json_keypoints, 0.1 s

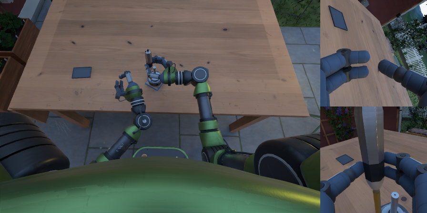R 536 63 225, 62 78 -10, 79 -62 1, 22, tips 0 -20 144, 12 20 146, -12 20 145. L 462 206 203, 72 66 -20, 54 -36 76, 11, tips 0 15 130, 12 -13 130, -12 -13 130. Base. Camera 88 2 825, 36 1 -93, 3 -100 0
{"right": {"points": [462.2, -30.3, 237.1, 519.6, 76.4, 224.4, 552.7, 50.3, 224.8], "thumb": [0.0, -19.6, 143.6], "index": [11.5, 19.7, 145.7], "middle": [-11.5, 19.6, 145.3]}, "left": {"points": [375.5, 126.7, 227.1, 470.2, 200.9, 214.3, 453.6, 211.8, 191.1], "thumb": [0.0, 14.5, 129.6], "index": [11.5, -13.1, 130.3], "middle": [-11.5, -13.1, 130.2]}, "base": [0.0, 0.0, 0.000]}

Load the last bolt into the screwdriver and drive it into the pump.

{"right": {"points": [462.1, -30.1, 231.3, 525.4, 72.0, 218.7, 546.9, 55.1, 219.1], "thumb": [0.0, 3.6, 133.5], "index": [11.5, -1.2, 136.8], "middle": [-11.5, -0.4, 137.3]}, "left": {"points": [375.4, 126.7, 227.2, 470.1, 200.9, 214.5, 453.4, 211.8, 191.1], "thumb": [0.0, 14.5, 129.5], "index": [11.5, -13.0, 130.4], "middle": [-11.5, -13.2, 130.1]}, "base": [-0.2, 0.0, 0.000]}
